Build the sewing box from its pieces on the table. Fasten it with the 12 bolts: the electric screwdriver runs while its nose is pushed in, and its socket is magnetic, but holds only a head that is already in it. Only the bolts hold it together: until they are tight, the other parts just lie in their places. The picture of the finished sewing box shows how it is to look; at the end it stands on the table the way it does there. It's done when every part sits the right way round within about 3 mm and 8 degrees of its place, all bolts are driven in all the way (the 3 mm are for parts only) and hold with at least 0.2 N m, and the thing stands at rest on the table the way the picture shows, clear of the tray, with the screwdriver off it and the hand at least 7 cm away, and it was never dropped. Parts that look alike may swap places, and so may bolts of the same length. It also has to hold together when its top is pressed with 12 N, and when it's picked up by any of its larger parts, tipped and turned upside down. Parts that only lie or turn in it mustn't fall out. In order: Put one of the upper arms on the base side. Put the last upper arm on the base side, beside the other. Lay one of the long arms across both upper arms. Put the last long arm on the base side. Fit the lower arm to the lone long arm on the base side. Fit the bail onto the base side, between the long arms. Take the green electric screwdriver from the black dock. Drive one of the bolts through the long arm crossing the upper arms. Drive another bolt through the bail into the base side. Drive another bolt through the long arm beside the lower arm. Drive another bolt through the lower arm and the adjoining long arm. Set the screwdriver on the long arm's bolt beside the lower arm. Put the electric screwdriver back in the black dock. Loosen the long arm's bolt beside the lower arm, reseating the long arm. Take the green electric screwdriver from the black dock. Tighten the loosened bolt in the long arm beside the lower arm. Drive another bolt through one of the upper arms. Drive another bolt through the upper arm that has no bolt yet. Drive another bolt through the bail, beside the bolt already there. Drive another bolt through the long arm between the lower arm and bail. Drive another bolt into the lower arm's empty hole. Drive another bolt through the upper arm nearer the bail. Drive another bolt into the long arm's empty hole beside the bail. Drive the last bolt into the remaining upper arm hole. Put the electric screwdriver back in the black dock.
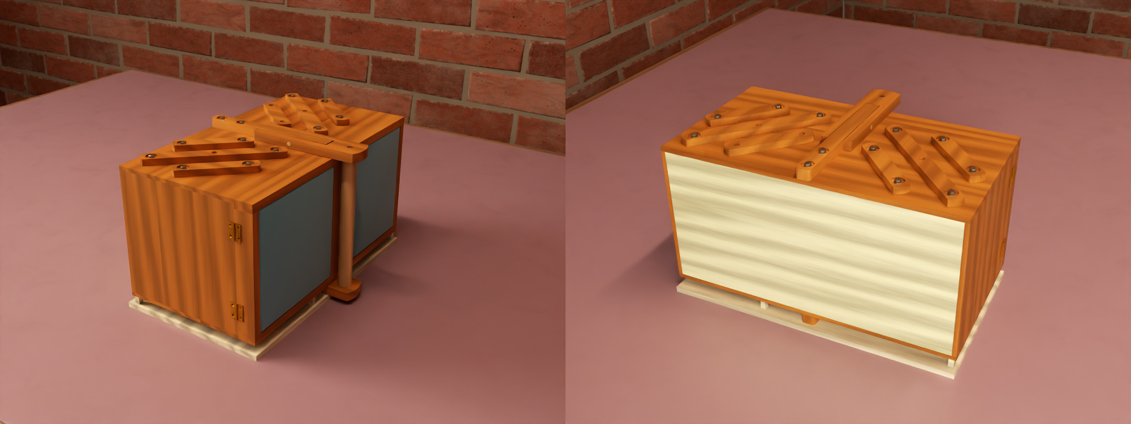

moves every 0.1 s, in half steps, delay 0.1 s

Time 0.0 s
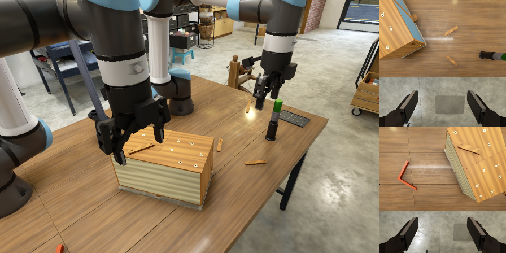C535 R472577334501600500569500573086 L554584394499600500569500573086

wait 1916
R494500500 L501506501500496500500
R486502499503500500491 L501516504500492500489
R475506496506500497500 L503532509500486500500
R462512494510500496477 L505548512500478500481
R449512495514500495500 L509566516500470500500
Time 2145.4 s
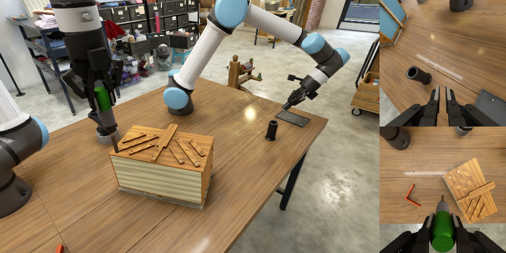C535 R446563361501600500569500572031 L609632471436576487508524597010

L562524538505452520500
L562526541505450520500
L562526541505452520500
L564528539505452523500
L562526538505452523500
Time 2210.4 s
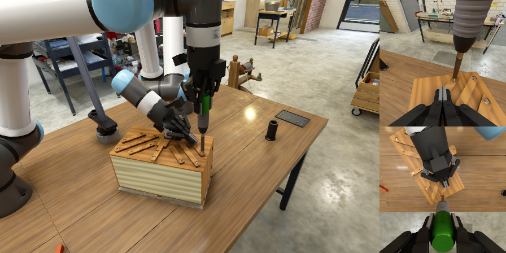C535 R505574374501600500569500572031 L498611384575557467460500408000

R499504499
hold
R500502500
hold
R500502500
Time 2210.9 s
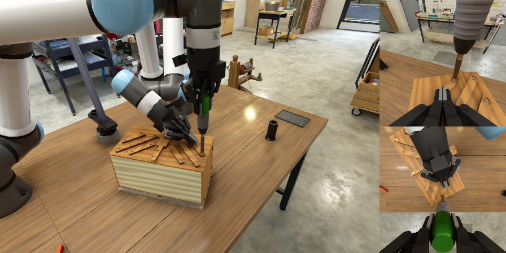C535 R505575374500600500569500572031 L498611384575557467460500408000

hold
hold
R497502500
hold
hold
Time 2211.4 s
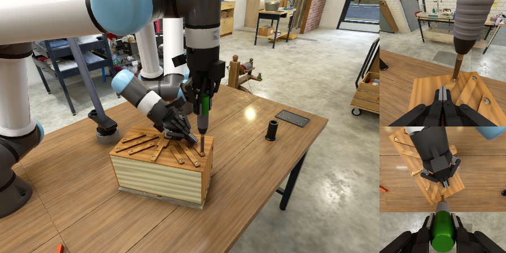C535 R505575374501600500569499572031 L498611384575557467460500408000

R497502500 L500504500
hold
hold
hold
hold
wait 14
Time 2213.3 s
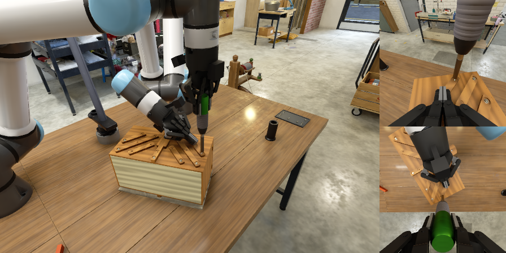C535 R504575374501600500569499572031 L498611384575557468460500408000

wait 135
R500502500
hold
hold
hold
hold
hold
hold
hold
hold
hold
hold
hold
hold
R499502501
hold
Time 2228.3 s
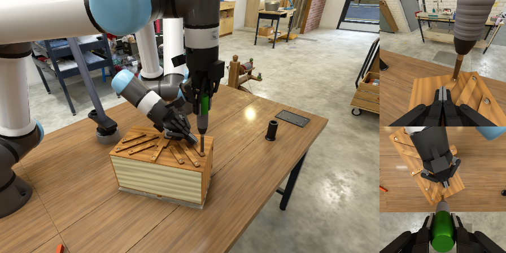C535 R504575374501600500569499572031 L498611384575557468460500408000

hold
R497502500
hold
hold
hold
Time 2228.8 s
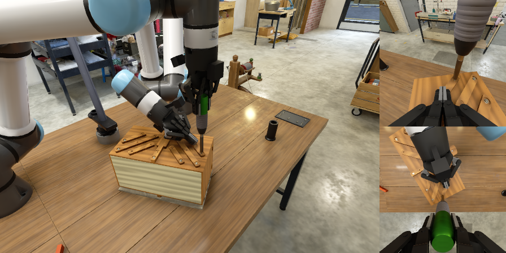C535 R504575374501600500569499572031 L498611384575557468460500408000

hold
hold
hold
hold
hold
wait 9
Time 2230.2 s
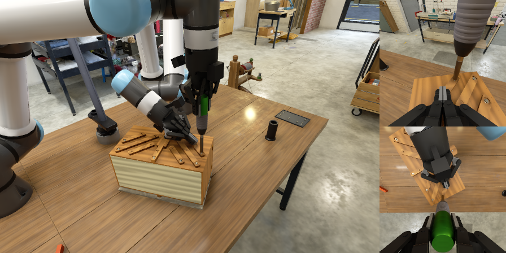C535 R504575374501600500569499572031 L498611384575557468460500408000

hold
hold
hold
hold
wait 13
R500498500500500503500
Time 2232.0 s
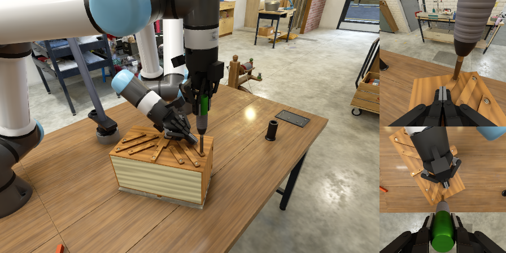C535 R504575374501600500569499572031 L498611384575557468460500408000

hold
hold
hold
hold
hold
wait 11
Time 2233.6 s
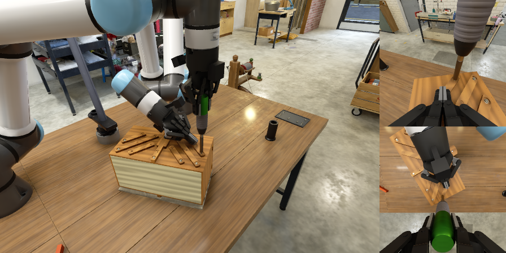C535 R504575374500600500569500572031 L498611384575557467460500408000

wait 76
R501500499
hold
R500502500
hold
R500502500
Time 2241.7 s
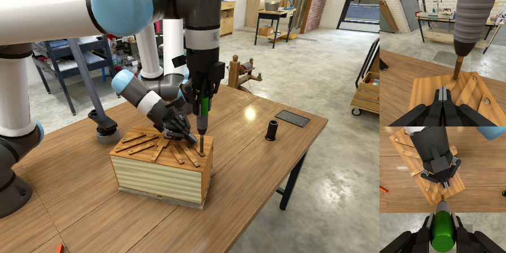C535 R504575374500600500569500572031 L498611384575557468460500408000

hold
R500504500
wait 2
R500506500
hold
R500506500
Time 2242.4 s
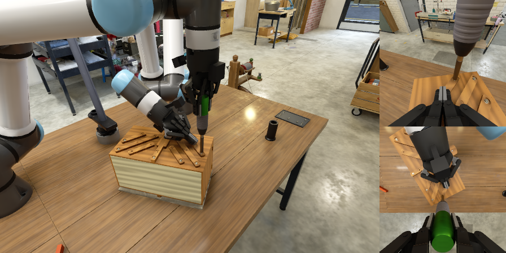C535 R504576374500600500569500572031 L498611384575557468460500408000

R500506500
hold
R500506500
hold
hold
hold
R500506500
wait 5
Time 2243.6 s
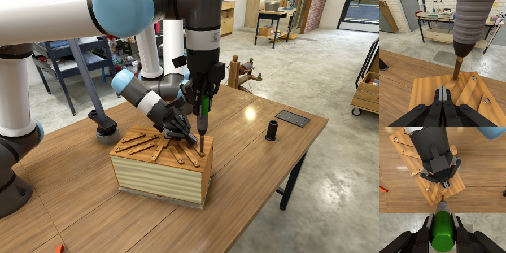C535 R505576374500600500569500572031 L498611384575557467460500408000

hold
hold
hold
hold
R500506500
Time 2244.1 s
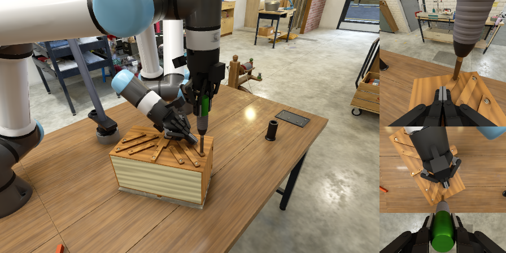C535 R505576374500600500569500572031 L498611384575557467460500408000

hold
hold
hold
hold
R500508500
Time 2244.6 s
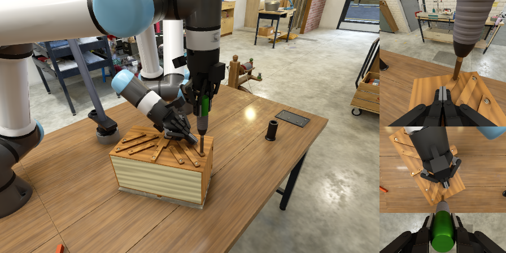C535 R505576374500600500569500572031 L498611384575557467460500408000

hold
hold
hold
hold
hold
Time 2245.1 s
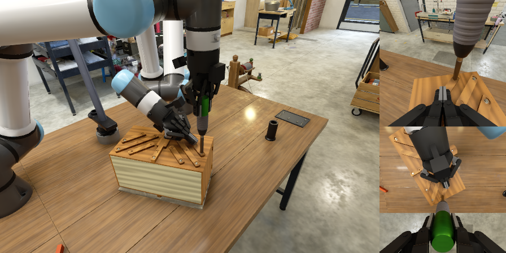C535 R505576374500600500569500572031 L498610384575557467460500408000

R499508501
hold
hold
hold
hold
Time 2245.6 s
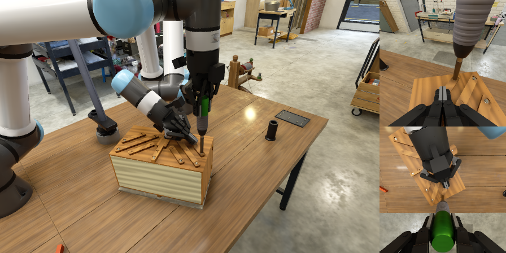C535 R504576374500600500569500572031 L498610384575557467460500408000

hold
hold
hold
hold
hold
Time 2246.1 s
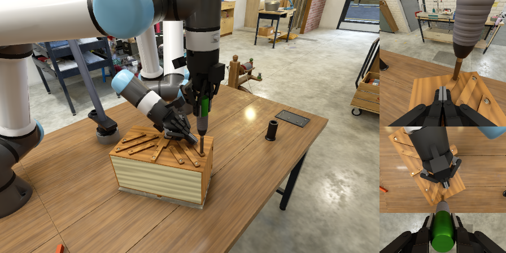C535 R504576374500600500569500572031 L498610384575557467460500408000

hold
hold
hold
hold
hold
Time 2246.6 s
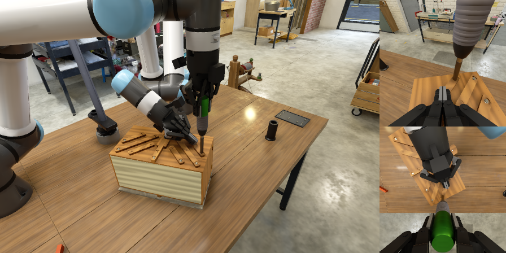C535 R504576374500600500569500572031 L498610384575557467460500408000

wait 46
R500508500
hold
hold
hold
hold
R500508500
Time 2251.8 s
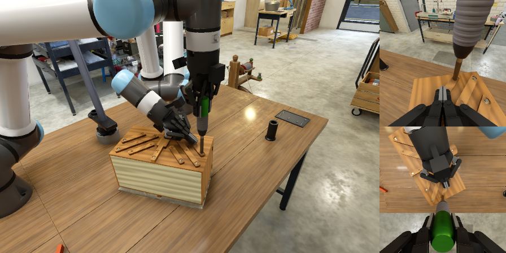C535 R504577374500600500569500572031 L498610384575557467460500408000

hold
hold
hold
R499508501
hold
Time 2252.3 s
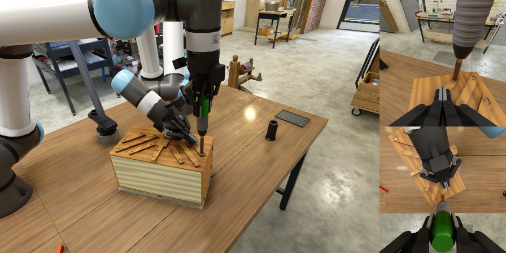C535 R505577374500600500569500572031 L498610384575557467460500408000

R500508500
hold
hold
hold
hold
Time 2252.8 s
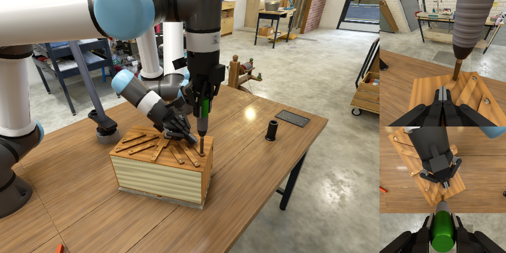C535 R505577374500600500569500572031 L498610384575557467460500408000

hold
hold
R499508499
hold
R500508500
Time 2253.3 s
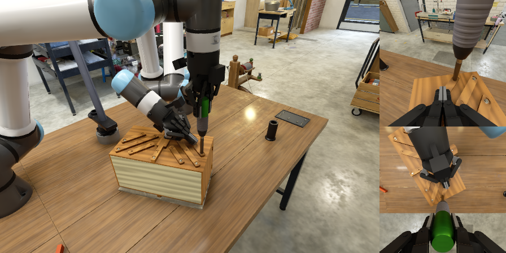C535 R504577374500600500569500572031 L498610384575557467460500408000

hold
hold
R499510501
hold
R500508500
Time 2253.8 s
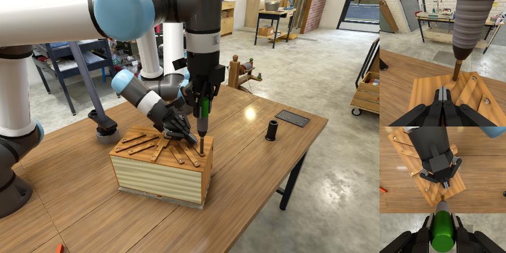C535 R504577374500600500569500572031 L498610384575557467460500408000

hold
hold
hold
R499508501
hold
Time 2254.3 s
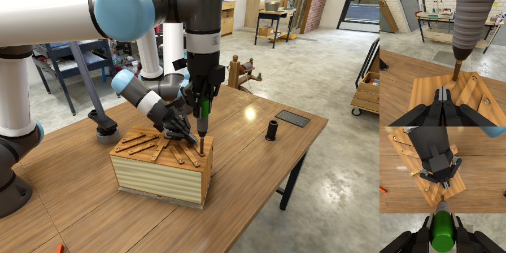C535 R505577374500600500569500572031 L498610384575557467460500408000

hold
hold
hold
R499508501
hold
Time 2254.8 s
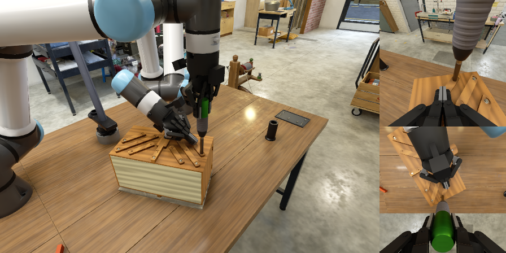C535 R504578374500600500569500573031 L498610384575557467460500408000

hold
R500510500
hold
hold
R500508500
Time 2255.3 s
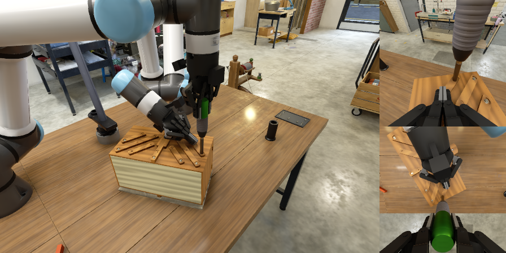C535 R504578374500600500569500572031 L498610384575557467460500408000

hold
hold
hold
hold
hold
hold
L500504500
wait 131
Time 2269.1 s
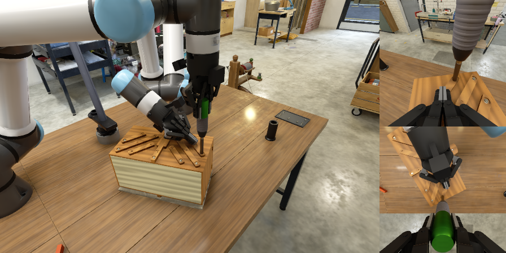C535 R504578374500600500569500572031 L498610384575557467460500408000

hold
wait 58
L500504500500500500507
L500502500
R500508500 L500500500
R500506500 L500498500
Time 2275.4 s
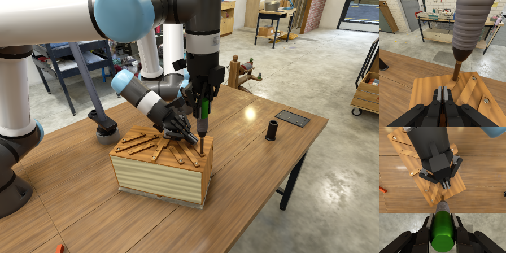C535 R504578374500600500569500572031 L498610384575557467460500408003

R500502500 L499494501501500501507
R500496500 L493486504
R500486500 L487474507
R499476501 L483464508
R496464498 L485460514498496504500
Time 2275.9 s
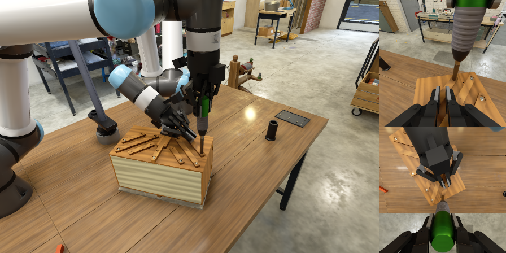C535 R504576374500600500569500572031 L496606386575558468460501408010

R490462490 L496460523498490507500
R484466477 L513468534497482511500
R473470465 L529480546497472517500
R464476452 L546490556496464523500
R456482440 L560496562493458525500
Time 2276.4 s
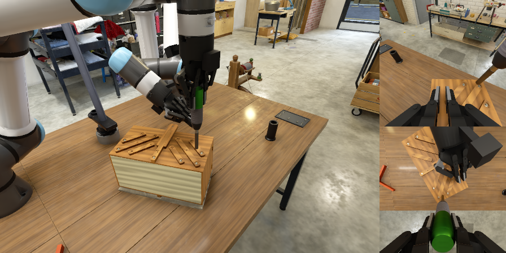C535 R500567368500600500569500572031 L499598395573565479476494403010

R452486433 L567498561492454527500
R447486431 L568498562492450527500
R447488431 L568496562493448525500
R445490431 L567498561493448522500
R443492430 L563502559493448522500
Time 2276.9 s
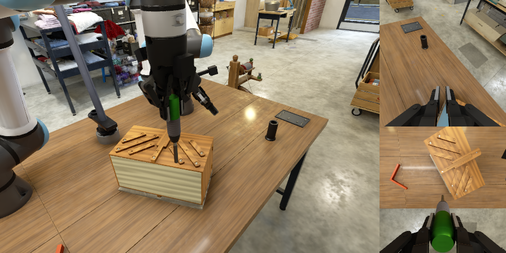C535 R484564348500600500569500572031 L519598413558581506529486405010

R443492427 L561508558495448521500
R443496427 L561514558494448520500
R442496431 L560520556495448518500
R445494434 L556522555497448517500
R445496431 L555526553497446517500
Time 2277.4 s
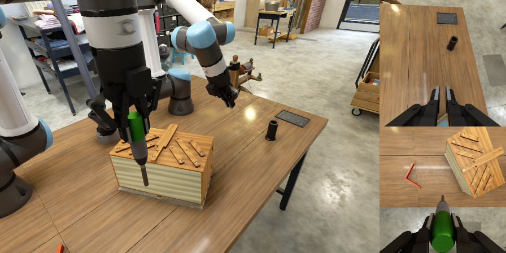C535 R469563330500600500569500572031 L534602428537590522569490428010

R450498437 L553526549495446515500
R460498447 L553526549497446514500
R470498462 L549528547499448514500
R481498477 L548528546499448514500
R491498487 L549526547498448513500
